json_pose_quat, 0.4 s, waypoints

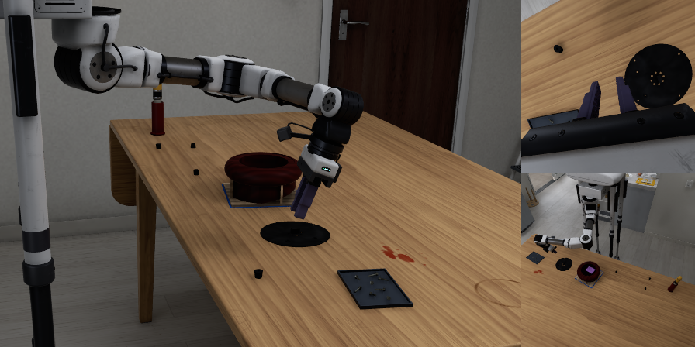R 618 -210 857, -33 6 -94, 17 99 1, 26. Base. Camera 84 -1475 1347, 32 90 -29, 94 -33 3
{"arm": {"position": [0.618, -0.210, 0.857], "rotation": [0.169, -0.084, -0.982, -0.017], "gripper": 0.026}, "base": [0.000, 0.000, 0.000]}

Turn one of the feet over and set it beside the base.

{"arm": {"position": [0.522, -0.292, 0.809], "rotation": [0.363, -0.078, -0.928, -0.033]}}
